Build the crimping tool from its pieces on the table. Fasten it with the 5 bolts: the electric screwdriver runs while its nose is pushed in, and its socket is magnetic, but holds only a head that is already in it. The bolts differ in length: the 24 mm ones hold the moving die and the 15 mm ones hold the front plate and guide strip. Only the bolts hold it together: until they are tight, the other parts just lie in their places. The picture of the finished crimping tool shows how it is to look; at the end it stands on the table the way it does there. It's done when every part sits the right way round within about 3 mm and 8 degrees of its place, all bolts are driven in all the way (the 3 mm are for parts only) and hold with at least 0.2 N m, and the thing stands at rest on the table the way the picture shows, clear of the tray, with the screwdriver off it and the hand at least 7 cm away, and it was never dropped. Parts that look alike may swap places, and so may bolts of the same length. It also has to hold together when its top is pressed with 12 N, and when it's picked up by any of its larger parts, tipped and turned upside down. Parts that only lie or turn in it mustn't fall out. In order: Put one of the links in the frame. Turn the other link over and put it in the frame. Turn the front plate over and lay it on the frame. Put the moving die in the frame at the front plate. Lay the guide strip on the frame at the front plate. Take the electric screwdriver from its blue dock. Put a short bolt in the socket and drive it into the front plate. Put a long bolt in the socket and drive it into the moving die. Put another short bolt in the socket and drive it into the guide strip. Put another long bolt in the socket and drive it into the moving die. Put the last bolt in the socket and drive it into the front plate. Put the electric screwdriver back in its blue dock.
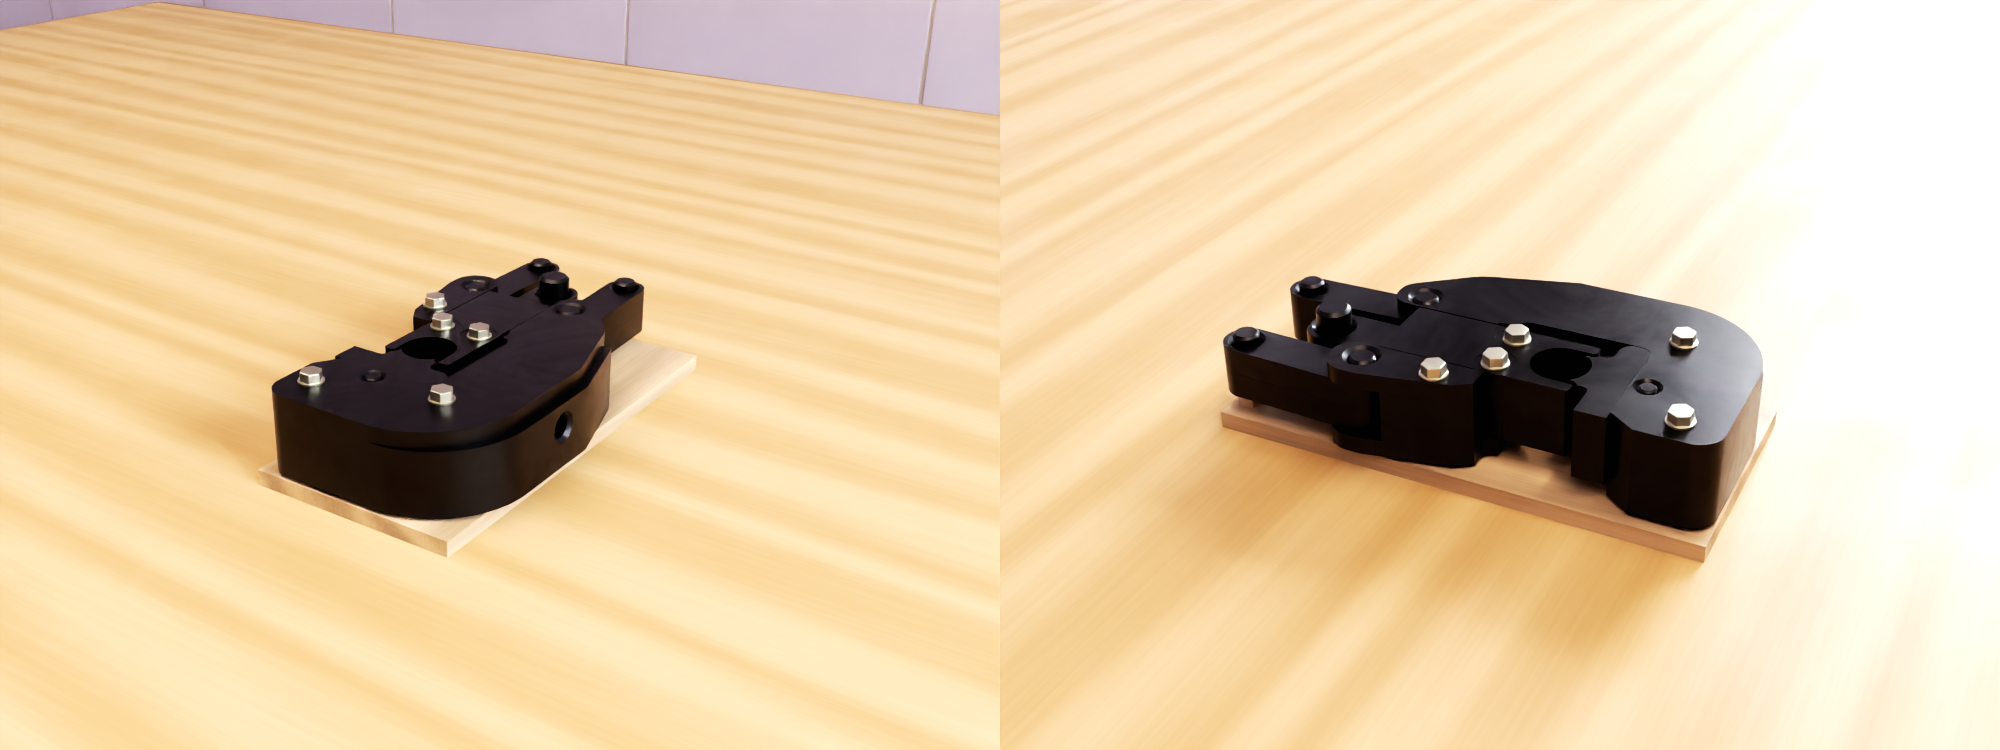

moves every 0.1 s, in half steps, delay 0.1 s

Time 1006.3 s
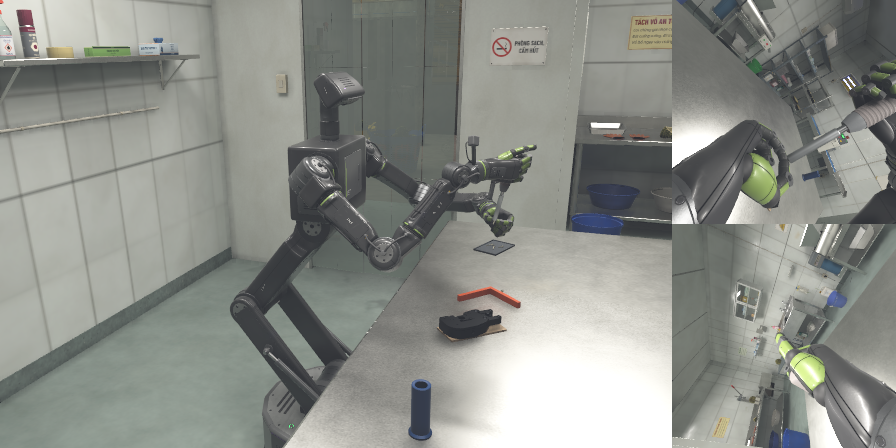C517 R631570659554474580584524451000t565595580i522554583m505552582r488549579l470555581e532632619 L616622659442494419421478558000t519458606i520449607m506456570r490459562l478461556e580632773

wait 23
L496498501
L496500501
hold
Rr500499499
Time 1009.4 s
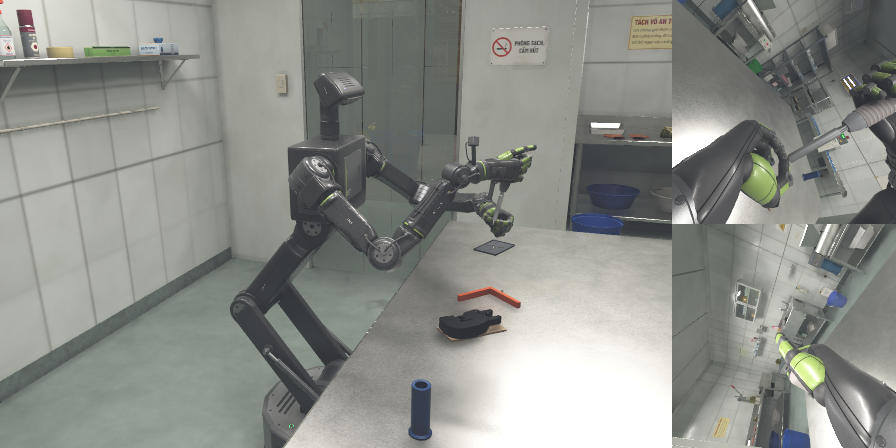C517 R631570659554474580584524451000t565595580i522554583m505552582r488548579l470555581e532632619 L616622659442494419421478558000t519458606i520449607m506456570r490459562l478461556e580632773

L498498500
Rm500499498 L498500500
L496502501
L495506503
Ri500499499 L495508503
L497510503
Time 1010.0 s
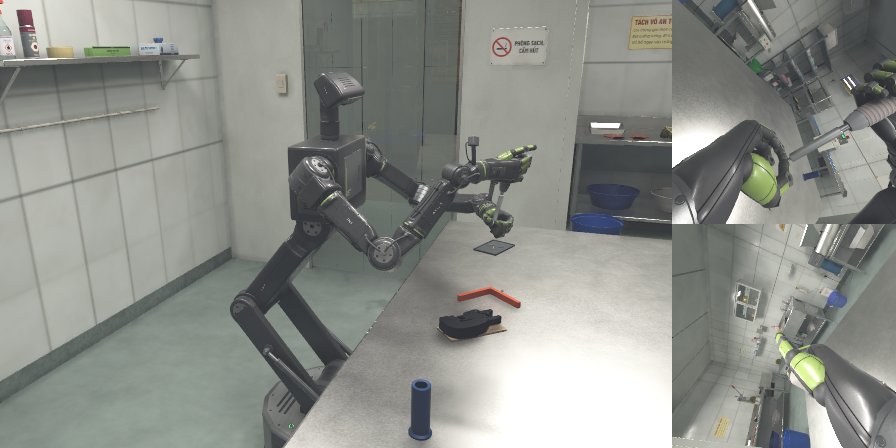C517 R631570659554474580584524451000t565595580i522554583m505551581r488548579l470555581e532632619 L616624659442494419421478558000t519458606i520449607m506456570r490459562l478461556e579633774

L497512503t500496498i500503499
L497512503i500504499m500500499
Ri500499498 L497508503t500495497i500504498r500500499l501499500
Lt500494496i500505497m500500498l501499499
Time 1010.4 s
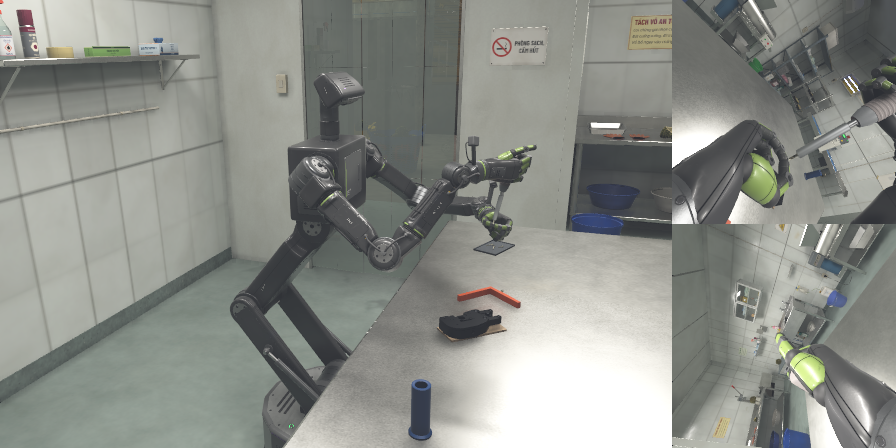C517 R631570659554474580584524451000t565595580i522553583m505551581r488548579l470555581e532632619 L615627660442494419421478558000t518458606i520449607m506456569r490459562l478461556e578634774

L498496498t501493496i501505497r500499499l500499499
L498494498t500492496i501506497r500499499
Lt501492495i502507496m500500499r500499499l500500499
Lt501491495m500500499r499500499
